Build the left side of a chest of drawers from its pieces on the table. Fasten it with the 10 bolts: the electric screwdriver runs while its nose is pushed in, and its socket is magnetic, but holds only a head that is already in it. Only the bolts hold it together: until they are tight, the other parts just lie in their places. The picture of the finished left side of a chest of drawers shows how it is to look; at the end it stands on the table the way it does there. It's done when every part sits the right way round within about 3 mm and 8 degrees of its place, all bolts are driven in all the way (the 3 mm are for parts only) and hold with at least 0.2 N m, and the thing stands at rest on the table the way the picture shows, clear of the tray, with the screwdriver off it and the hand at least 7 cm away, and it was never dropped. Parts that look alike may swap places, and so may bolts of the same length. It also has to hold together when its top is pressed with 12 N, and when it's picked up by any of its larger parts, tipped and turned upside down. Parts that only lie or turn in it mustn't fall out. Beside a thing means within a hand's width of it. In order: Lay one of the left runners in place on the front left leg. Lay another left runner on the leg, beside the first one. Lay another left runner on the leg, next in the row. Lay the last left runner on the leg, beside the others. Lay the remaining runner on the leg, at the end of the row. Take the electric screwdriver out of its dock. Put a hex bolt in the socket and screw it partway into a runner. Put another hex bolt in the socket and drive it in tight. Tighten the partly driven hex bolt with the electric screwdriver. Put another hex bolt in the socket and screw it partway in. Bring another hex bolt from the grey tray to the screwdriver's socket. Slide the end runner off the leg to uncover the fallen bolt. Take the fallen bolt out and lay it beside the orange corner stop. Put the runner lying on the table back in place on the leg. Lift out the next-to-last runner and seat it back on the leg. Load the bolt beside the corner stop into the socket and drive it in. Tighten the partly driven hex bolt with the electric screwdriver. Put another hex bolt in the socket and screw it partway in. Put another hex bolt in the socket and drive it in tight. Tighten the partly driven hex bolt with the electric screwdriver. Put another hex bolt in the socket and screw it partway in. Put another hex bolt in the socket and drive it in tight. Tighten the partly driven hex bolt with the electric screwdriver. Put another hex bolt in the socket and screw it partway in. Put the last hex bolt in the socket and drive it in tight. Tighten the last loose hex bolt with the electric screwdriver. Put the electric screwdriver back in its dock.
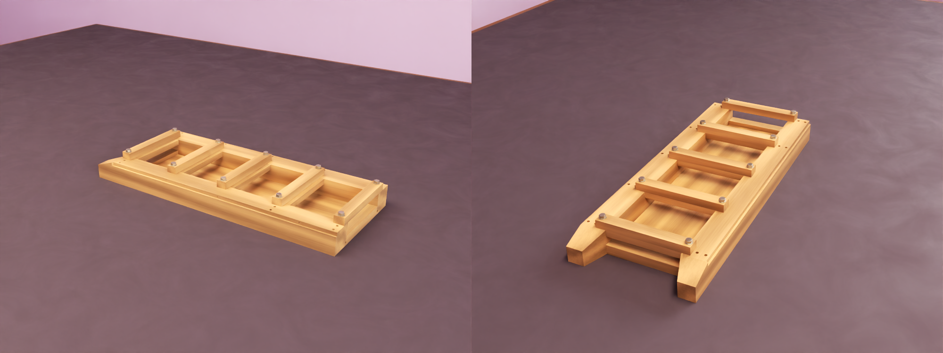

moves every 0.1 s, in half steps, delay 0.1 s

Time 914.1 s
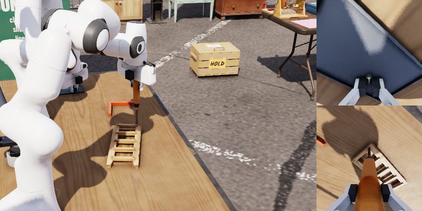C525 R478678669501600502574501433034e436585564 L387730777500600500554500584010e365580739

hold
L500498500
hold
L500500500
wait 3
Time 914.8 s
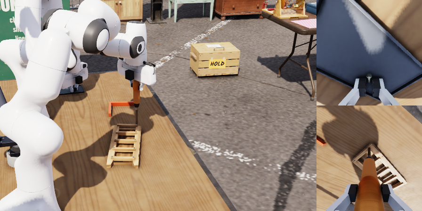C525 R478678669501600502574501433034e436585564 L387730777500600500553500585010e365580739

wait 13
L500500500500500500490
hold
hold
L500496500
L500488500
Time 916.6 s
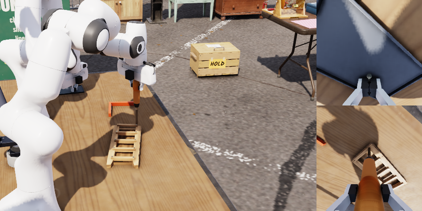C525 R478678669501600502574501433034e436585564 L387730777500600500553500585002e364580738

L500476500
L500472500
L500482500
L500494500
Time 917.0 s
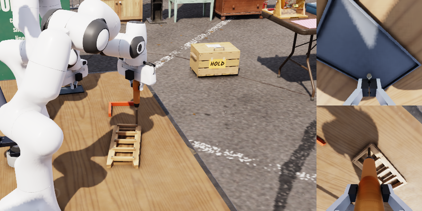C525 R478678669501600502574501433034e436585564 L387725777500600500553500585002e362577733

L500500500
hold
hold
hold
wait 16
